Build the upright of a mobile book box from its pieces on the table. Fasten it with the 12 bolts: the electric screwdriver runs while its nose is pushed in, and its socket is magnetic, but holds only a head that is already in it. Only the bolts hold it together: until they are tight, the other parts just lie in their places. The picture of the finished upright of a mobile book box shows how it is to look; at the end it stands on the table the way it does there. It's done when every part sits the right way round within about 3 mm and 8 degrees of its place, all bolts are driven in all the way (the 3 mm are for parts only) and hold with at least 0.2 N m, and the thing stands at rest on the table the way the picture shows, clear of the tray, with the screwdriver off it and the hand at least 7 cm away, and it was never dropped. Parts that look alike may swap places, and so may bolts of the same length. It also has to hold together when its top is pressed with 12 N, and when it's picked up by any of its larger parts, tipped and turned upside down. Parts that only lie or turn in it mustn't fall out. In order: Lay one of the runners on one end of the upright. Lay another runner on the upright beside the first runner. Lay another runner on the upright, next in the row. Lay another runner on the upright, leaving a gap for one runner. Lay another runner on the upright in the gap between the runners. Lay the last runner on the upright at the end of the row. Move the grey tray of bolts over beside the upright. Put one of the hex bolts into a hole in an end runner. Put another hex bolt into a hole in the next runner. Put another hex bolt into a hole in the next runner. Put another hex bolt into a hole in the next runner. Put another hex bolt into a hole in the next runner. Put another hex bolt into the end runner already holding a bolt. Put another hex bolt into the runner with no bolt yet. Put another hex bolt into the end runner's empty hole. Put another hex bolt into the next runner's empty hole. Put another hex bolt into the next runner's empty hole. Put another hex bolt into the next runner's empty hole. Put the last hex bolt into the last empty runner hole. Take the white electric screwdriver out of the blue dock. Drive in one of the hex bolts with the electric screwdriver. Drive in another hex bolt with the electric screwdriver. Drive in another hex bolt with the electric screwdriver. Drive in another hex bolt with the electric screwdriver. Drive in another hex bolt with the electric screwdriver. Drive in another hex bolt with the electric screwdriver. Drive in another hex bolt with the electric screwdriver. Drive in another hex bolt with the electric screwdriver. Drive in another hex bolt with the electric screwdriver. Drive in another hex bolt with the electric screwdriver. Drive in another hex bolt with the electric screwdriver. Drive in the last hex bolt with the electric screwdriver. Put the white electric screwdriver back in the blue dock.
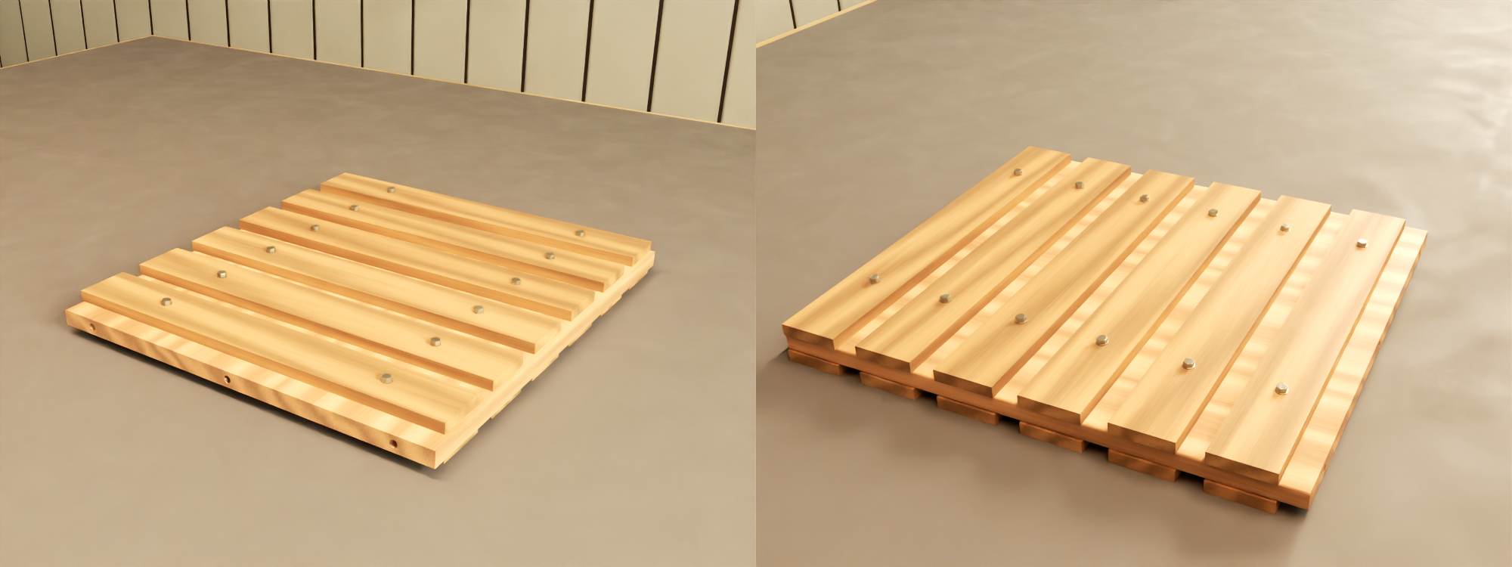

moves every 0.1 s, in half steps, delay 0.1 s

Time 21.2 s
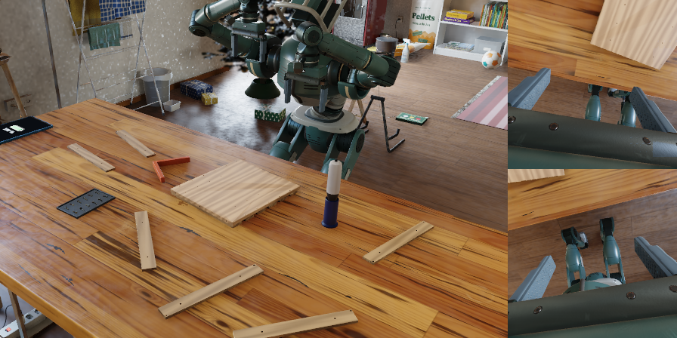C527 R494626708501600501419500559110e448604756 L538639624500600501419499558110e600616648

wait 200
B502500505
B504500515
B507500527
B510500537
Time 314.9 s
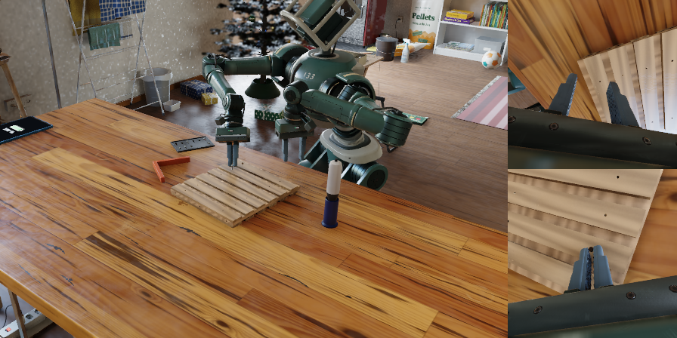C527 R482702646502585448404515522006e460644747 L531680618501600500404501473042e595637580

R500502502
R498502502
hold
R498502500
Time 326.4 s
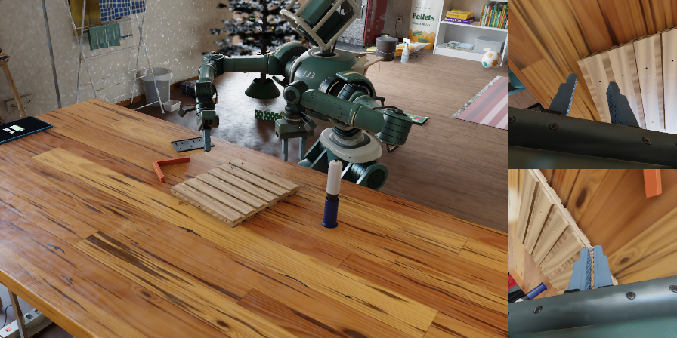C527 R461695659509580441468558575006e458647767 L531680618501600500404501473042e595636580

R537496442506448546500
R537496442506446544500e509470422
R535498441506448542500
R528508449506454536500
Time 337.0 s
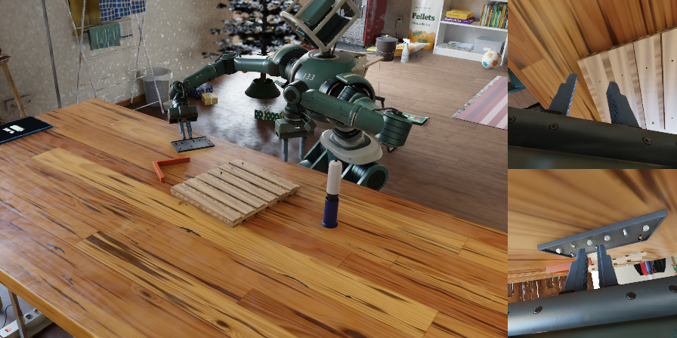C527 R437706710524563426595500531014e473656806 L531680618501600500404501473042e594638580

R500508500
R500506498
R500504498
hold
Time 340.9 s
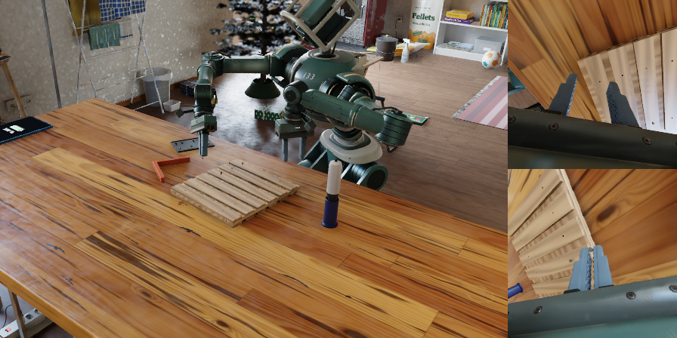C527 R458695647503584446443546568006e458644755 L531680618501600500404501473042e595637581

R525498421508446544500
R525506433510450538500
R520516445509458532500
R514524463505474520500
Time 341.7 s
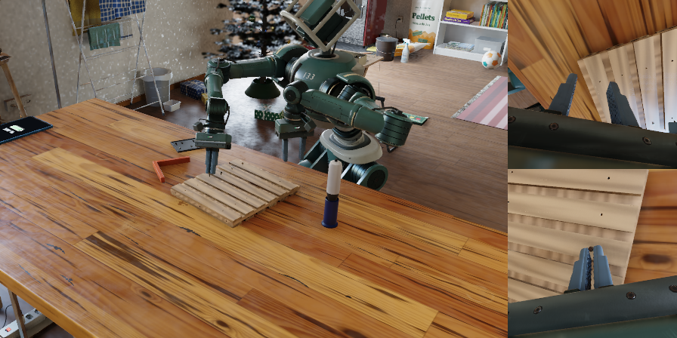C527 R465701628494588452406511534006e465643729 L531680618501600500404501473042e595637581

hold
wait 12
R500502500
R500504500
R500506500
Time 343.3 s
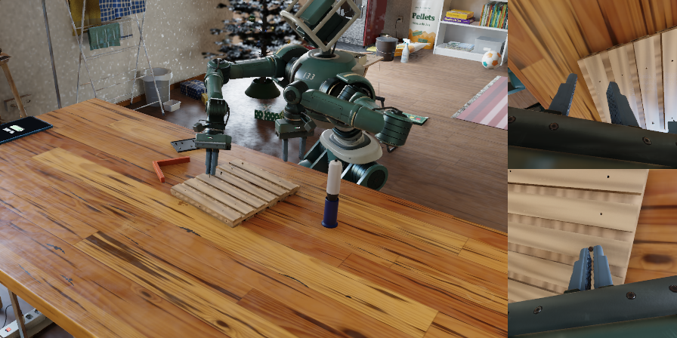C527 R465701628494588452407512534006e465644729 L531680618501600500404501473042e595637581

hold
R500504500
R500504500
R500506500
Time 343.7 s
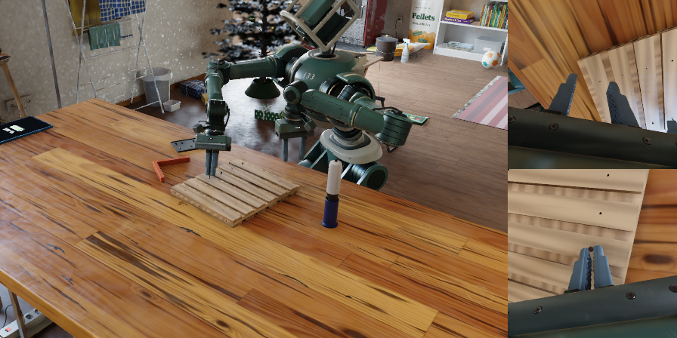C527 R465702628494588452407512534006e465644729 L531680618501600500404501473042e595637581

hold
R500504498
R500504498
hold
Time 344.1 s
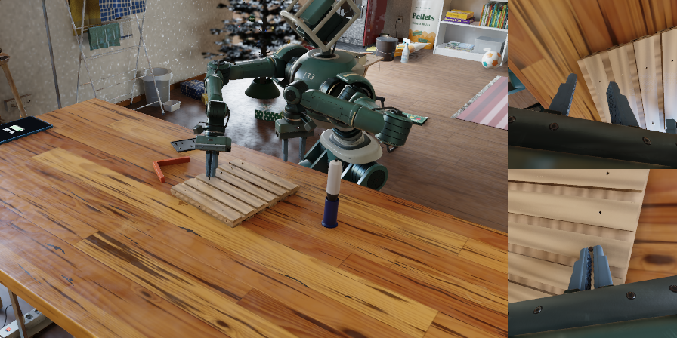C527 R465703628494588452407512534006e466645729 L531680618501600500404501473042e595637581

hold
R500500500
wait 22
R500502500
R500504500500500500514
R500502500500500500508
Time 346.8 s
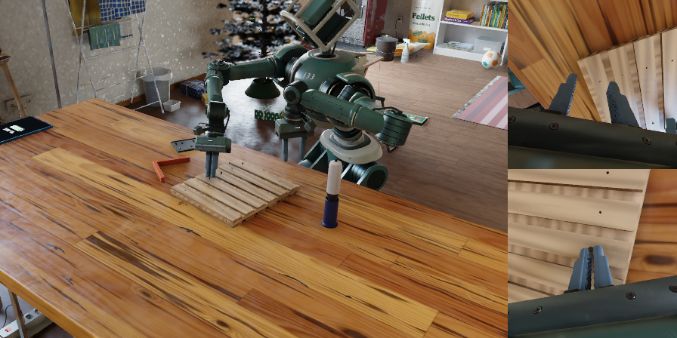C527 R465704628494588452407512534006e466645729 L531680618501600500404501473042e595637581

hold
hold
R498498502
R498480502
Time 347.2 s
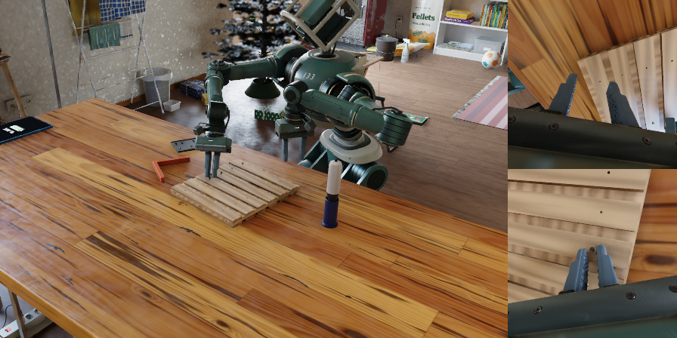C527 R465703627494588452407512534014e466645729 L531680618501600500404501473042e595637581

R495464512498508494500
R488462538495526482500
R481472561491542468500
R479486575490550460500
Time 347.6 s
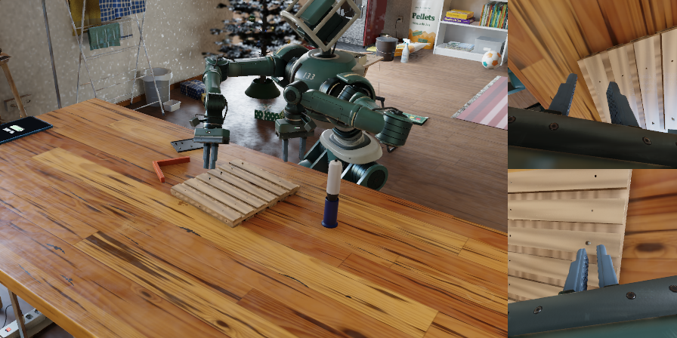C527 R463697633496587451413521545014e464643733 L531680618501600500404501473042e595637581

R478498581490554458500
R478502583492554456500e484510597
R476502581492554454500
R477502579492554452500
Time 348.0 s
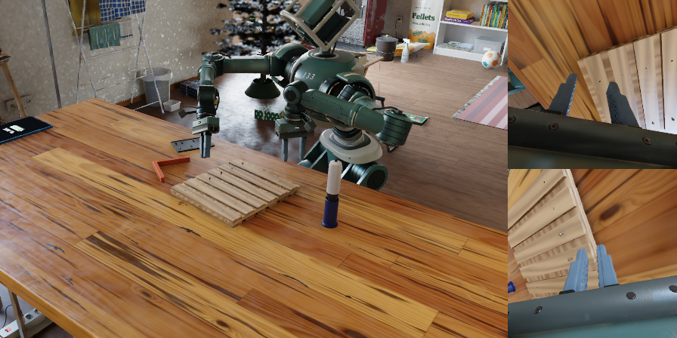C527 R458696651502583445449549571014e459644754 L531680618501600500404501473042e595637581

R477502579494552452500
R476502581496552452500
R478504581496550450500
R480502581496550448500
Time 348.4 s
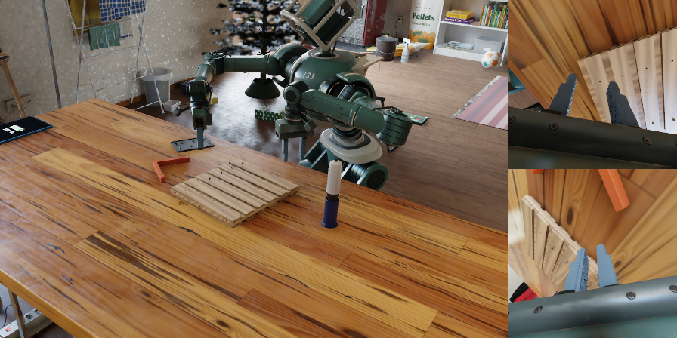C527 R453696668509579439501561579014e459648774 L531680618501600500404501473042e595637581

R480502583498550448500
R478500583498548448500e529504577
R478502583500546448500
R478502583502546446500
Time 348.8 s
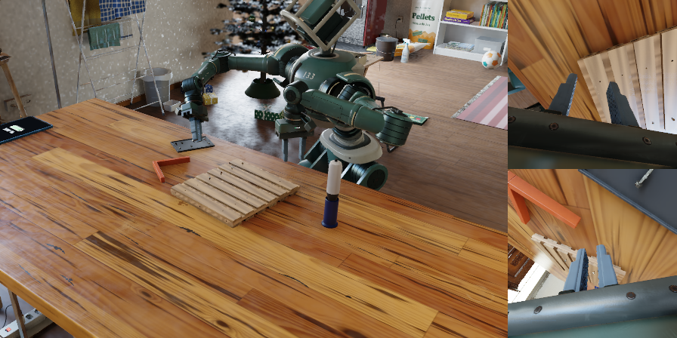C527 R449696686515573433553552567014e464651792 L531680618501600500404501473042e595637581

R480502583502544444500
R476502583502544444500
R475508579502540448500
R481522565504534454500
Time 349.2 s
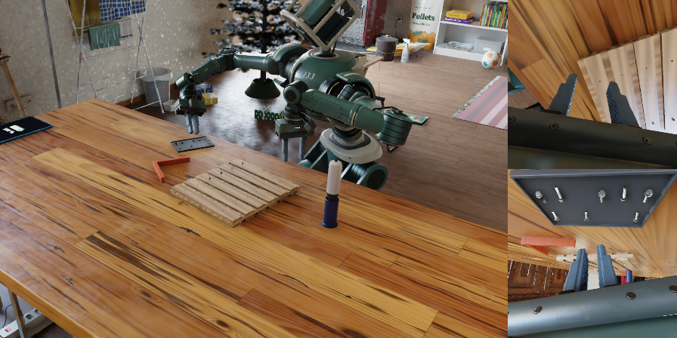C527 R444696704520566428588520544014e472652806 L531680618501600500404501473042e595637581

R488534548504524464500
R493536526503512482500
R498530510502504494500
hold
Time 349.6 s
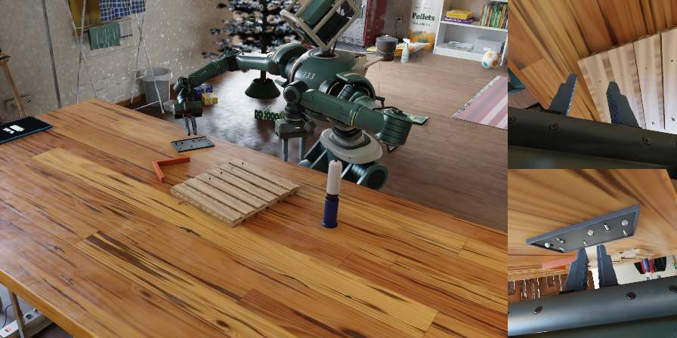C527 R442703713523563426595500530014e476654811 L531680618501600500404501473042e595637581

R500504500
hold
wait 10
R502502500
R504508498500502500500
